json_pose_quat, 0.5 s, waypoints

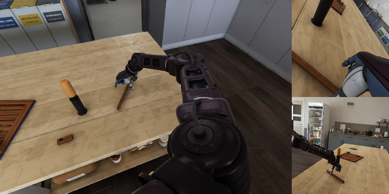R 533 -402 809, -5 1 -100, 89 45 -3, 60, tips 12 -10 103, 13 89 104, 5 37 62, -8 34 55, -18 33 50. Base. Head -51 50. Camera 100 -63 1368, 41 -50 -77, -77 -63 0
{"arm": {"position": [0.533, -0.402, 0.809], "rotation": [0.023, -0.525, -0.850, 0.006], "gripper": 0.060, "thumb": [0.012, -0.010, 0.103], "index": [0.013, 0.089, 0.104], "middle": [0.005, 0.037, 0.062], "ring": [-0.008, 0.034, 0.055], "little": [-0.018, 0.033, 0.050]}, "base": [0.000, 0.000, 0.000], "head": [-0.886, 0.873]}

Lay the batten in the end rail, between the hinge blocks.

{"arm": {"position": [0.514, -0.407, 0.809], "rotation": [0.021, -0.529, -0.848, 0.011], "gripper": 0.035, "thumb": [0.013, 0.004, 0.096], "index": [0.013, 0.067, 0.091], "ring": [-0.008, 0.033, 0.055]}}
